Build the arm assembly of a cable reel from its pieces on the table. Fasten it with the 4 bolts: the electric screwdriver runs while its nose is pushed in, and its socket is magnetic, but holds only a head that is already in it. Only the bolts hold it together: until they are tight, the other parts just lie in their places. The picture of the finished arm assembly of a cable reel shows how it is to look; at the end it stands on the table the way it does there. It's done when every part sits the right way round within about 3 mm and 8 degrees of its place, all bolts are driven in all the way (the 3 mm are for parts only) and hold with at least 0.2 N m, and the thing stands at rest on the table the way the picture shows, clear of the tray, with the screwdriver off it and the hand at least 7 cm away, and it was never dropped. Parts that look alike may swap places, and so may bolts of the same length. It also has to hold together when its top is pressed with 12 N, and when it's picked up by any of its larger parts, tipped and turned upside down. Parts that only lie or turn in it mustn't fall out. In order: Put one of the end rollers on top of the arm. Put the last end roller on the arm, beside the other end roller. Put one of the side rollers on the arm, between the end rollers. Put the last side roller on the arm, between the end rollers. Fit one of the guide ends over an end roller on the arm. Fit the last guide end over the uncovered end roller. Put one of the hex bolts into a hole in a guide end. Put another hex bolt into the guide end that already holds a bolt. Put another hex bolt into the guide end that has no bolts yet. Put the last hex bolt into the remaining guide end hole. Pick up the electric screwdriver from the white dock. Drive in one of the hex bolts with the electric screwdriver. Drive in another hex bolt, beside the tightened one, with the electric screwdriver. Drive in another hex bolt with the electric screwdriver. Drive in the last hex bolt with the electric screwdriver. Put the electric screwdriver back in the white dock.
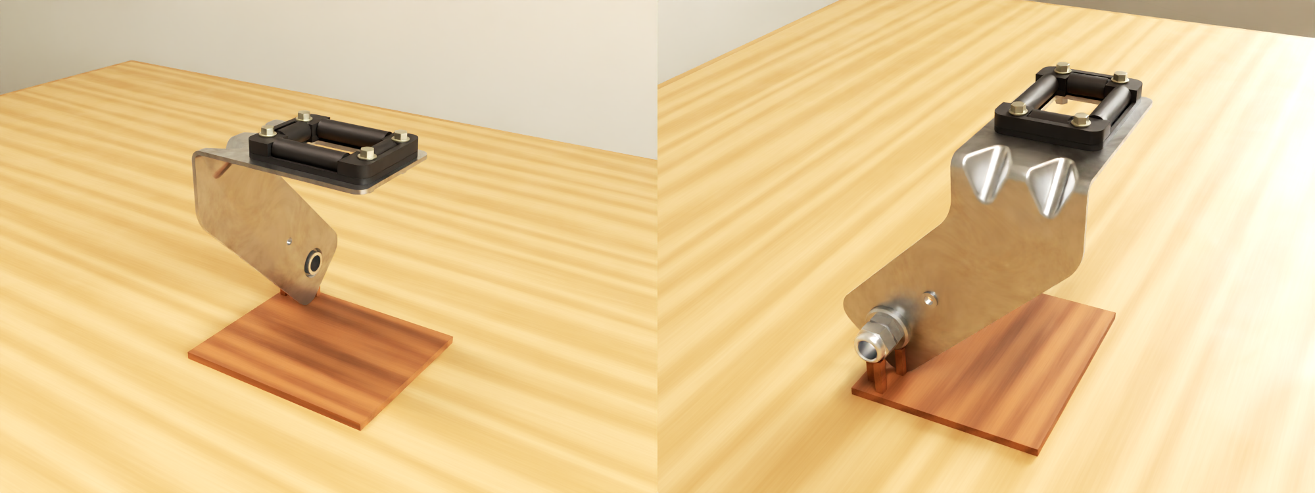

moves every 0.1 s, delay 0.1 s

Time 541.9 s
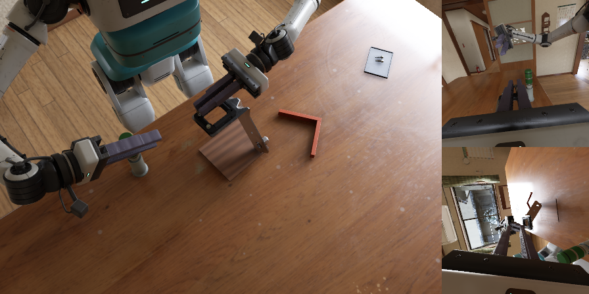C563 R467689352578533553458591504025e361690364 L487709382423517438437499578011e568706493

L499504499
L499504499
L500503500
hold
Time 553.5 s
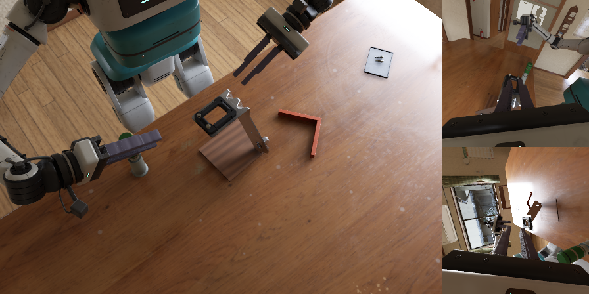C563 R467689352578533553459591504025e361690364 L512699398431541441428463558017e575685510

L539518525516492501500
L540520525516492501500
L541521524516491500500
L541521524515490500500
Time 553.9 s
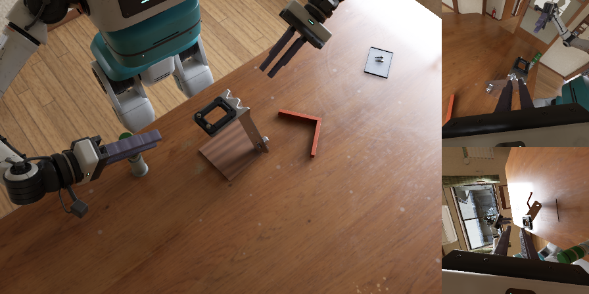C563 R467689352578533553459591504025e361690364 L532708410438556444422448535017e573677521

L540521524515490500500
L540521524515489500500
L540521524514489500500
L540521525513488500500
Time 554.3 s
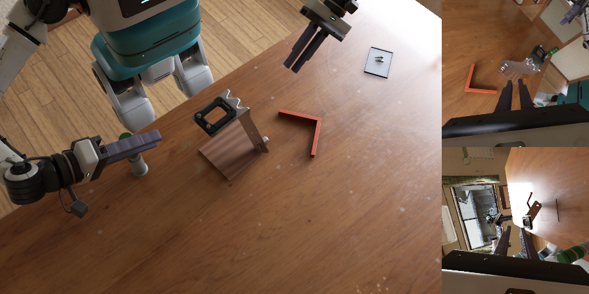C563 R467689352578533553458591504025e361690364 L549717421447567449419443509017e570672528

L540521526514488499500
L540520525513488499500
L540520524513487499500
L541520525512487498500
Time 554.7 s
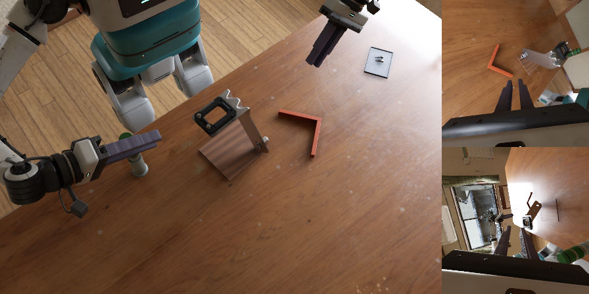C563 R467689352578533553458591504025e361690364 L567726432456577454419443483017e569669532

L542520525512486498500
L542521525512486498500
L541521525511486498500
L541521525510485497500
